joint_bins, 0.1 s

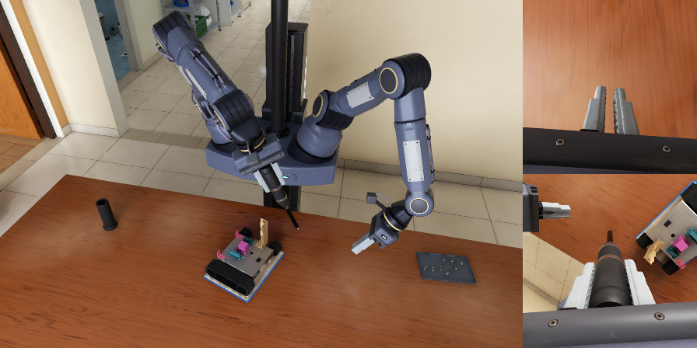R joints -24 40 15 80 -5 66 12, 448 91 318, -10 37 -92, 43 -82 -37, 32. L joints 20 40 -27 104 45 53 4, 399 325 83, 15 -57 -81, -96 11 -25, 9. Torso joints 535. Base. Camera 1143 244 915, -76 -20 -62, -24 97 -1

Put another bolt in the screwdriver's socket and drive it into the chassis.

126 124 123 128 124 133 136 0 131 128 127 123 118 121 110 21 128 128 128 128
